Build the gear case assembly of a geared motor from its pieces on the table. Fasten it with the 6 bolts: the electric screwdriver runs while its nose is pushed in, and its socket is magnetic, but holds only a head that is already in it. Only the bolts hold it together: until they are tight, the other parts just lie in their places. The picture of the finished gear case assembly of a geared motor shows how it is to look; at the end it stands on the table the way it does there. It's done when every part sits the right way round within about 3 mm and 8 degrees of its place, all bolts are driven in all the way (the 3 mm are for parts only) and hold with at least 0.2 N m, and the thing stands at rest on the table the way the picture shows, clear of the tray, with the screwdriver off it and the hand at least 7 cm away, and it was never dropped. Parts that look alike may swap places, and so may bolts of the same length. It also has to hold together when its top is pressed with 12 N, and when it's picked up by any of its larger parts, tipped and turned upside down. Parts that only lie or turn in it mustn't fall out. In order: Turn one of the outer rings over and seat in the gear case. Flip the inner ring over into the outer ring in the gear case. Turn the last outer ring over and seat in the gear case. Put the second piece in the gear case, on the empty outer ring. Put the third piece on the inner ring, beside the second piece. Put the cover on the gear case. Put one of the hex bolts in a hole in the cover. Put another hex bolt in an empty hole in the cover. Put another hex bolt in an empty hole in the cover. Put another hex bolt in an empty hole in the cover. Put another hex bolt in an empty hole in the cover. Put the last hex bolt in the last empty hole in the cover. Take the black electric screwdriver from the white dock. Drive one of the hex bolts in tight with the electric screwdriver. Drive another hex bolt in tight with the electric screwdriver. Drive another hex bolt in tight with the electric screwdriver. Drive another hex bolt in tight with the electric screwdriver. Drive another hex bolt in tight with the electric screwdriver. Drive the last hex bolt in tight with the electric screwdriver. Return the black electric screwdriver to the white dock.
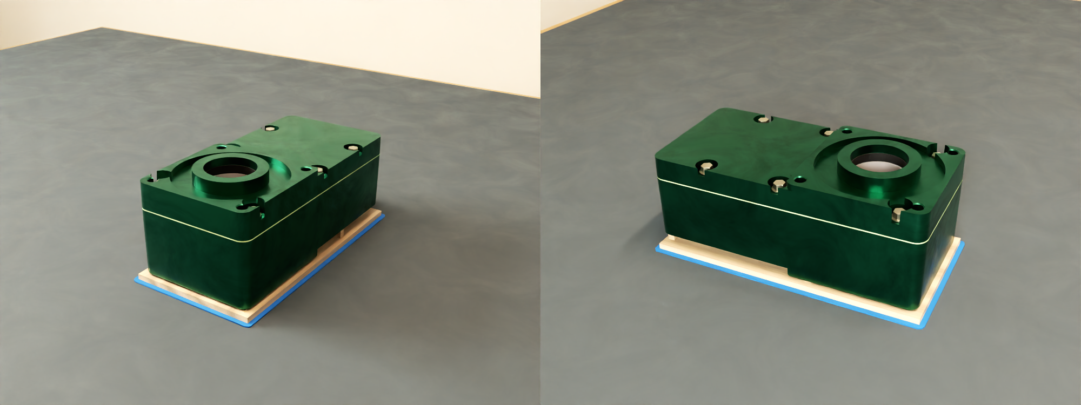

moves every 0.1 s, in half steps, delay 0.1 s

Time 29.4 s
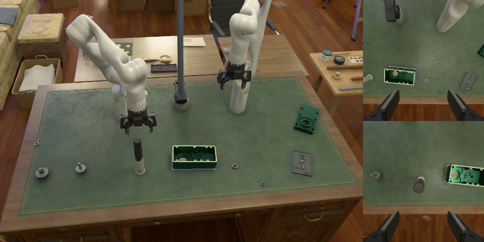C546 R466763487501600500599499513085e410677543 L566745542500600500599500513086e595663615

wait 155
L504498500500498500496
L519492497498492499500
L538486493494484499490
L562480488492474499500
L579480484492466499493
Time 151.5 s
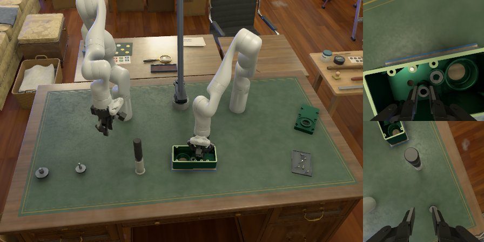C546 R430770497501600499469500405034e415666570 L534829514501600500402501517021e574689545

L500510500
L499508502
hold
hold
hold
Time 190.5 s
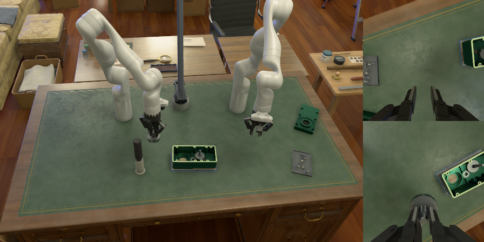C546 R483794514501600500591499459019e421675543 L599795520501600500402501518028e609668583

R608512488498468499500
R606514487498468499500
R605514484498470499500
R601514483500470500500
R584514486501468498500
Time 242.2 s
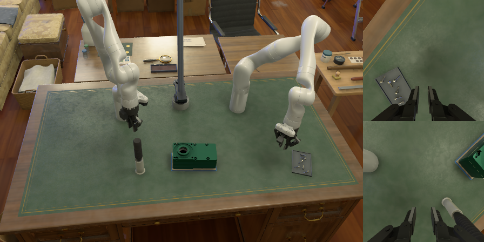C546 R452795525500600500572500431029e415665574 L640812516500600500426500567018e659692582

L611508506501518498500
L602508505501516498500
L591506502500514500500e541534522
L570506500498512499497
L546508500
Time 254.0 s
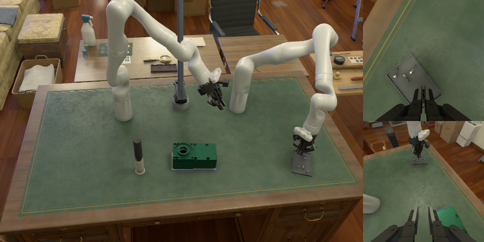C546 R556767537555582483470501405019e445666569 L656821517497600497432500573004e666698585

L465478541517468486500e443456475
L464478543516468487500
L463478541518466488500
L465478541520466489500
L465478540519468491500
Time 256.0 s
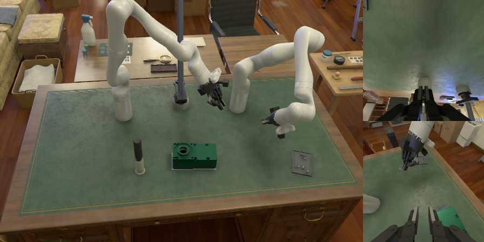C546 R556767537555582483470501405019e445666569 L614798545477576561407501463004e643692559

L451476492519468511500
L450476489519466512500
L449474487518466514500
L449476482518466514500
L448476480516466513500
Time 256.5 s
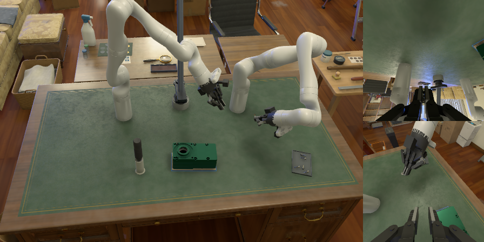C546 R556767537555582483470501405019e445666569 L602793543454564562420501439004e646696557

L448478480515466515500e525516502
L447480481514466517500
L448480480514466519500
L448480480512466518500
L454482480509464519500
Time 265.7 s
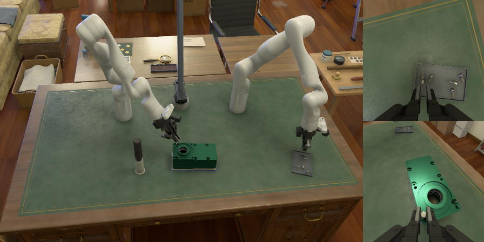C546 R505808521555582483470500405011e420675542 L666825524514599498488500401010e632682566

L499516502
L499506502
hold
hold
hold
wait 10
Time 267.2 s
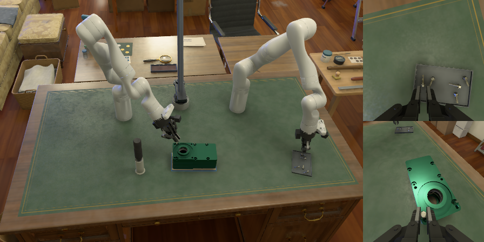C546 R505808521555582483470500405011e420676542 L666827524514599498488500401010e633683565

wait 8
R500502500 L503504499
R499512502 L511514500500502500500
R499522502 L518524499
R497522501 L522528501500502500500
R499518502 L520526498
R499514502 L513520499
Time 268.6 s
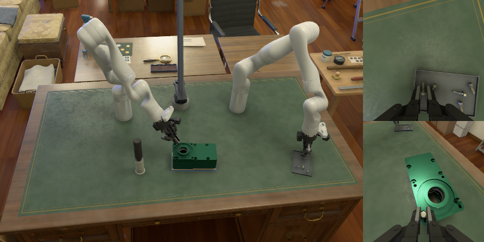C546 R504812521555582483470500405011e422678537 L670832524514599498487500401010e637687563

R499512502 L503518499
R499508502 L498516499
L498514499
L500506500
R500498500
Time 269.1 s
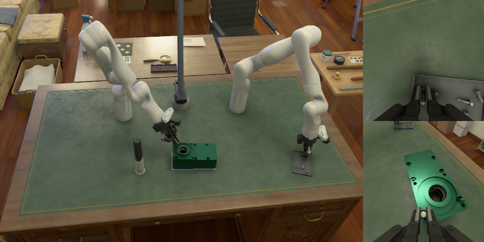C546 R504814521555582483470500405011e423679535 L671836524514599498487500401010e639689560

L500500500500500500495
L500500500500500500495
L500502500500500500495
hold
hold
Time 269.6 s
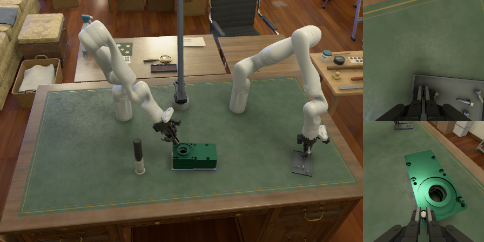C546 R504813521555582483470500405011e423679536 L671836524514599498487500401004e639689560

hold
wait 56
R500500500500500500514
R500500500500500500506
hold
hold
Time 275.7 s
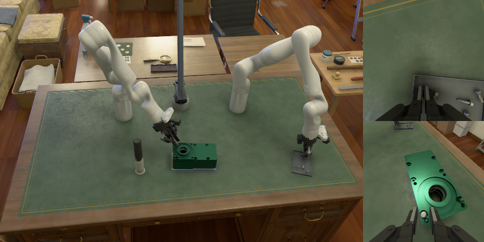C546 R504813521555582483470500405024e423679536 L671836524514599498487500401004e639689560

hold
hold
L500500500
R497488501 L500486500
R495474502 L501466498
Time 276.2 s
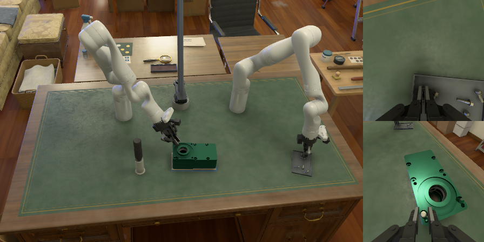C546 R504813522555582483470500405017e422678536 L671835524514599498487500401004e639689561

R503460503500498500500 L496442498
R516454509500494500500 L486434503
R543452512500488500500 L472438505502498510500
R565456515500482500500 L460446507503496523500
R583456520500478500500 L444444513504494532500
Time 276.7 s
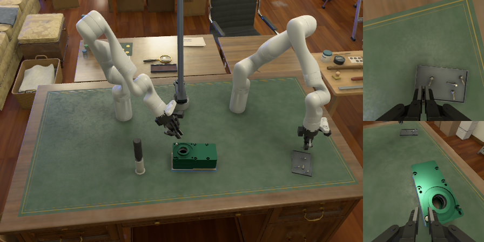C546 R511801524556582487477500403017e421673546 L665820525508600499488500401004e635681571

R588456523502478501500 L426434514504494537500
R589456521500478500500 L416428514505494539500e512486549
R587460520500478500500 L416426514504492541500
R586462524501478498500 L417426510503492543500
R587462525501478498500 L418426508501494542500
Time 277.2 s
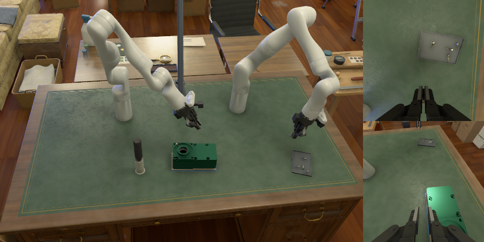C546 R534790530557582498497500400017e431673545 L645801528475597501495500400004e636677583

R584464523500478500500 L417436510501494542500
R577468518500480500500 L416446512503492543500
R564484513500486500500 L416460514502492545500
R552498510500490500500 L416470514501492544500
R538508508 L411484514501492544500
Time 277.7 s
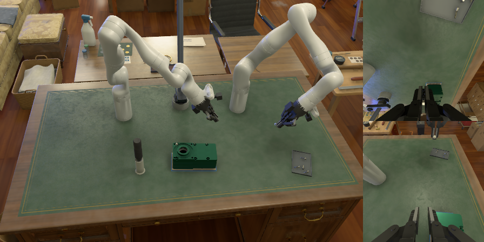C546 R553785535557582507512500401017e442677540 L623788531443582499501499400004e639677587

R523512503 L407498514500492541500e541522505
R512510503 L404514515500492541500
L404526515497492542500
L400534514497492542500
L400538515498492540500
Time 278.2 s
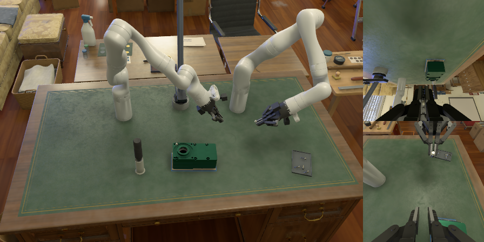C546 R556786535557582507513500401017e446678538 L598792534418556494507500400004e652685586

L406536516496492540500
L417532516497492538500e592594479
L428524510496494529500
L433516504498496519500
L435512500
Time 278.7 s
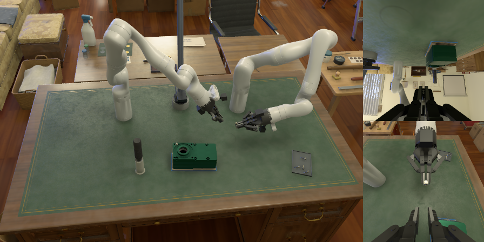C546 R556786535557582507513500401017e445678539 L577799537406531488512500401004e670705578

L435510500499498502500
L445504500
L461502500
L478500499
hold
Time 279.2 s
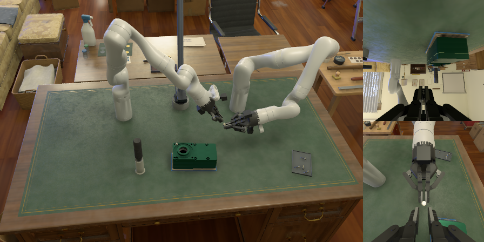C546 R556786535557582507513500401017e445678539 L565800536405530487513499401004e670709573

hold
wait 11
R502502501
R506508501
R512516503
R514520502
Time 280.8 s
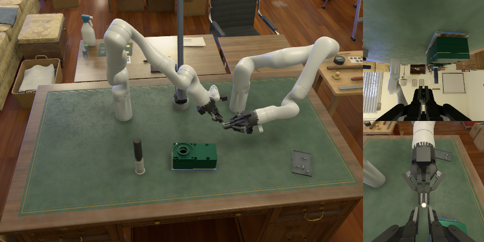C546 R557788535557582507513500401017e447679538 L564800536405530487513499401004e670709573

R514520502
R513518501
R510514502
R508510501
R506510501
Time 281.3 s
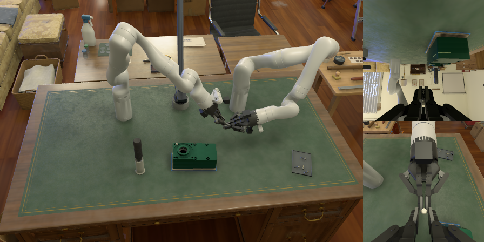C546 R560792536557582508513500401017e452681536 L564800536405530487513499401004e670709573

R504506500
hold
hold
R500500500500500500483
hold
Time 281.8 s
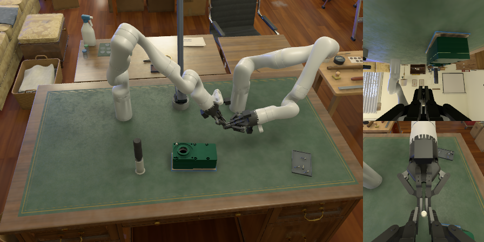C546 R561793536557582507513500401017e452681536 L564800536405530487513499401004e670709573

hold
R499500502
hold
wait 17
L500500500500500500505
L500500500500500500504
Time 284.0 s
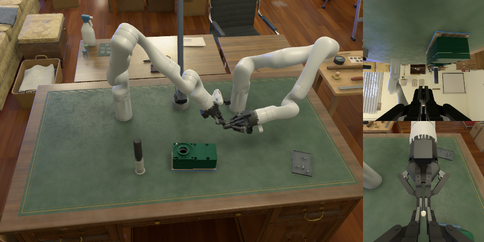C546 R561793536557582507512500401010e452681536 L564800536405530487513499401004e670709573

hold
R493494497 L510502502
R481482494 L528506506
R460482481 L546510500
R441494459 L551510492e513508514
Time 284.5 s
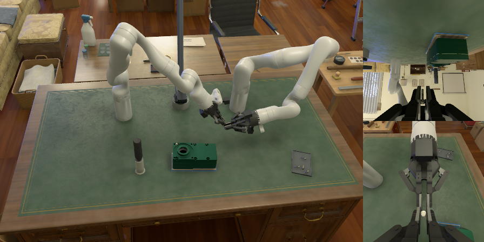C546 R558791535557582507513500401010e448680537 L568801537405530487513499401010e671709575

R425508446 L548510475502496494500
R421514442 L536508457505488485500
R418516443 L531508433504482476500
R416518442 L533512414506478472500
R416520442 L538516403506476470500
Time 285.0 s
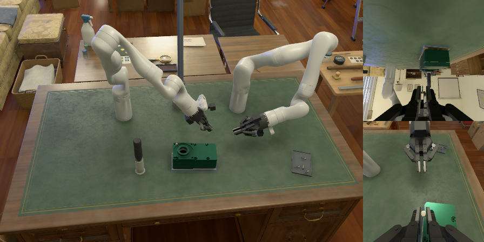C546 R538793522557582507513500401010e429683529 L579804526411541479523500403010e664700576

R419518441 L539518399509476469500
R418518443 L539516399511476470500
R418516443 L538512403511474470500
R419518445 L539510410513474471500
R421520451 L544510419515476471500
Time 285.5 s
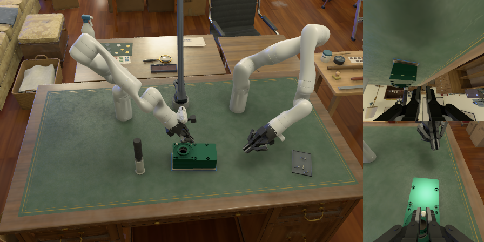C546 R517797506557582507513500401010e409689524 L589808500431565467543500410010e646689568

R438528462 L552512429515476470500
R461536474 L555512443515476470500
R483538488500500500500 L558512457516476472500
R492532492 L561514470517476475500
R498522499 L567514481519476476500
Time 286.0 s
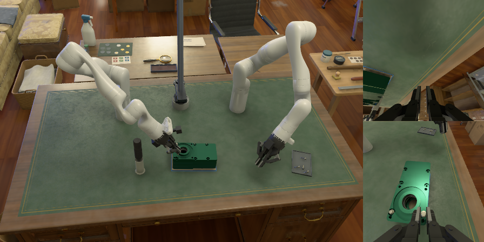C546 R505806499557582508513500401010e401696519 L604811485457584466561500421010e627683561

L576512491522476475500
R500502500 L584512503524476475500
L587514516523476477500
L591516526525476478500e469508476
L596516539527476479500
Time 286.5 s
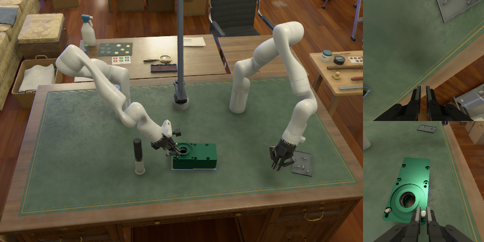C546 R505807499557582507513500401010e401696519 L624813485481595476577500436010e615683555

L600514545528476480500
L602514546528476481500
L597514542529476484500
L592518544528478486500
L577518540527480488500
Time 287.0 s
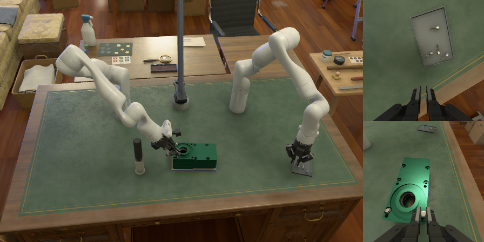C546 R505807499557582507513500401010e401696519 L650816495499600498589500455010e613689546

L557516534524482489500
L540520524518486493500
L533532519511494496500
L525540513
L511536505
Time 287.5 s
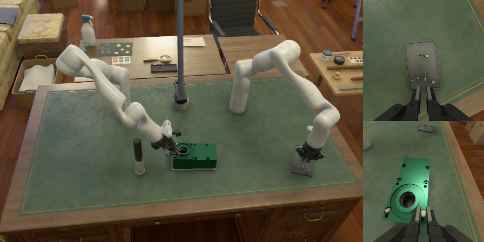C546 R505807499557582507513500401010e401696519 L663822502505599513594500465010e615698538

L501524498
hold
L500502500
hold
hold
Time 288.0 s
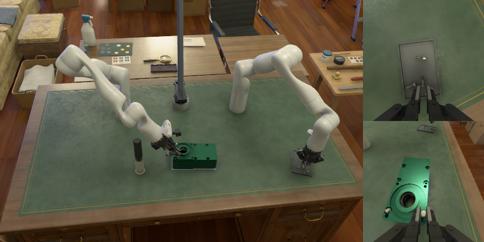C546 R505807499557582507513500401010e401696519 L663826502505599513594500465010e616699536

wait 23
R499502502 L501504503
R497510501 L502516510
R496516500 L503526519
R496516500502500501500 L504532521
R498512499 L504526517
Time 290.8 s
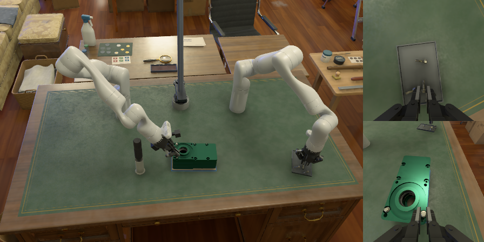C546 R504810499557582508513500401010e401698518 L664831505505599513594500465010e617700536

R500510500 L502524512
R500510500499500502500 L500518504
R498510499 L499516502
R498508499 L500514500
R498506499 L500508500
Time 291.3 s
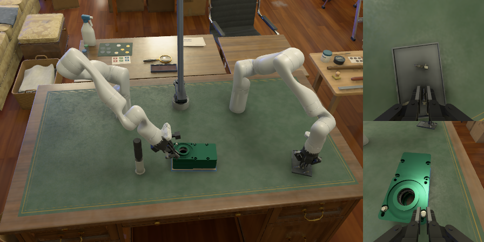C546 R504813499556582508513500401010e402699516 L664836507505599513594500465010e618702534

hold
hold
L500502500500500500495
L500502500500500500495
L500504500501498498491
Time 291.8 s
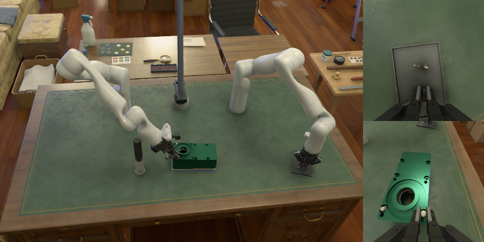C546 R504813499556582508513501401010e402699516 L664836507505599513594500465004e618702535

hold
L500502500500500500500
hold
hold
hold
hold
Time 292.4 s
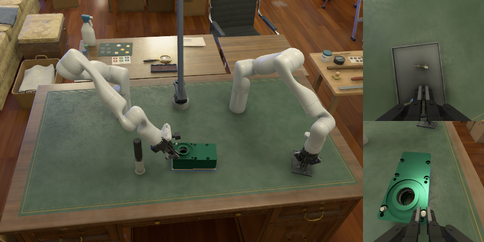C546 R504813499556582508513501401010e402699516 L664836507505599513594500465004e618702534

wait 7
R498500499500500500515
R498500499500500500507
hold
hold
hold
hold
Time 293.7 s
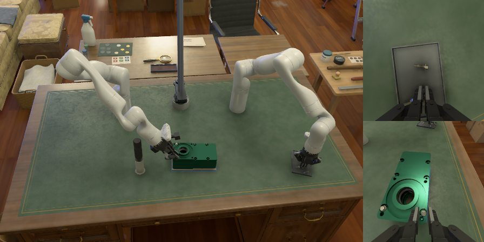C546 R504813499557582508513501401017e402699516 L664836507505599513594500465004e618702534

R500494500 L499498502
R498480499 L499482502
R500464496 L497460501
R511454494500496500500 L491440500
R532452496500490500500 L482440507497502501500e486458538
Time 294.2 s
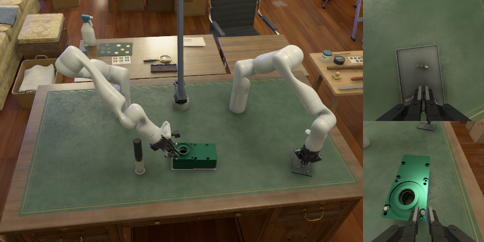C546 R504808498556582508513500401017e401697518 L664830507505599513594499465004e617700536

R562456492500484500500 L477448514489506504500
R584460488500480500500 L471456518481510509500
R596462485500478500500 L456454522473514512500
R596462485500478500500 L441446527468516514500
R596460485500480500500 L433444530467516516500
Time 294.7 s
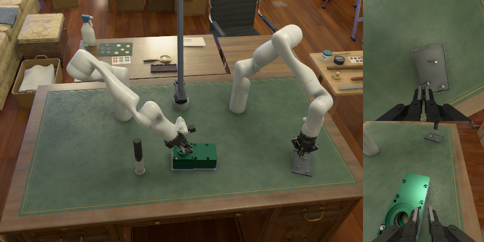C546 R525795495555582517530500405017e417699512 L653815512498600494590499456004e616681558

R592460488500480500500 L432448532468516519500
R590464489500480500500 L432446532470516520500
R586466492500480500500 L433446534472514519500e509462604
R585470491500480500500 L433450530472514520500e515472600
R582472492499482497500 L431456524471516522500e524482586
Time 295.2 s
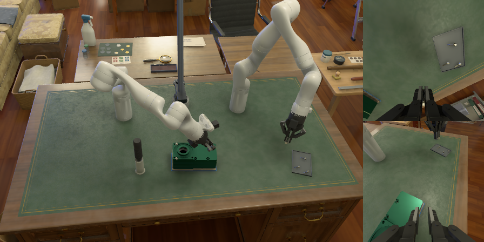C546 R548786492550582527547500412017e439707505 L635802520481593470583499445004e617669586

R570486495499486497500 L430464516470518524500e533494569
R554498497500492500500 L428472506472518525500e542502553
R538508503 L426478499472516525500
R525512507 L423482493474516526500
R511510505 L420490483473516527500
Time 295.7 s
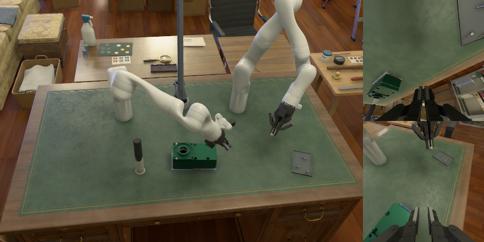C546 R561785492548582531553500415017e453714504 L616795521458578453574499433004e625669598

R504504502 L419498476473516527500
L418504469474516530500
L418510462475516528500e619570462
L420516459477516529500
L417520460476516531500
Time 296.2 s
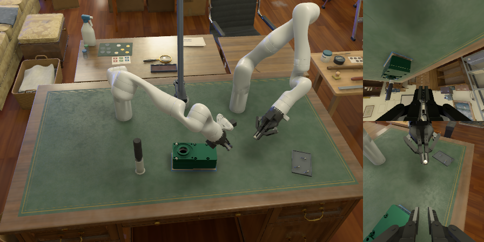C546 R562786493549582530553500415017e453714504 L595797513434554447563500422004e650683590

L425518461478514532500
L435512463480514531500
L445506465486510522500
L446506468492506514500
L448504469
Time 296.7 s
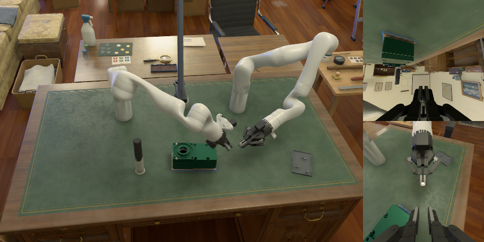C546 R562786493549582530553500415017e453714504 L578800504420530449554500416004e670708574

L447502471
L456502476
L469502482500500500500e495514476
L485502489
hold
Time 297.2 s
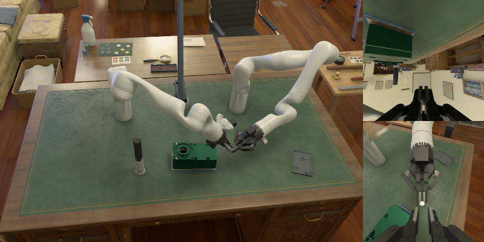C546 R562786493549582530553500415017e453714504 L568800498419529449554500416004e668712566

hold
L500500500
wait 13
R505506504
R509516508
R513524514
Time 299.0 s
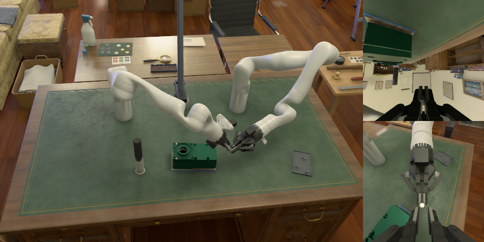C546 R562786493549582530553500415017e453714504 L568800498419529449554500416004e668712566

R512524514
R512518512
R509516508
R508514506
R506514502
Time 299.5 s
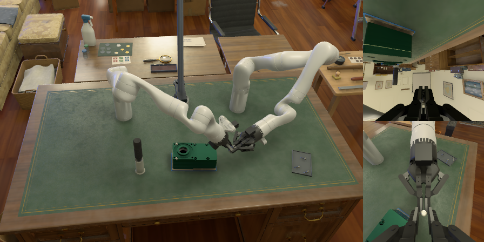C546 R565791496549582530553500415017e456715504 L568800498419529449554500416004e668712566

R503510503
hold
hold
R501498498500500500483
R500500500
